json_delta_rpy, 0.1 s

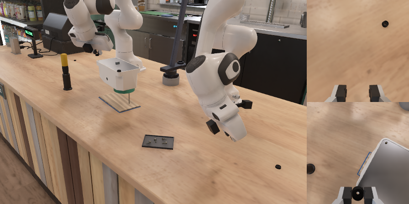R 427 -108 238, -49 -21 -85, -37 93 -1, 16. L 399 618 90, -35 35 -87, 52 85 13, 30. Camera 1115 960 547, -65 -64 -42, -71 70 2

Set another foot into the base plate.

{"right": {"position": {"x": 0.6, "y": 1.3, "z": -3.9}, "rotation": {"roll": -0.4, "pitch": -0.1, "yaw": 0.1}, "grip": 0.01}, "left": {"position": {"x": -10.3, "y": 20.9, "z": -3.2}, "rotation": {"roll": -1.3, "pitch": 0.9, "yaw": -2.2}}}
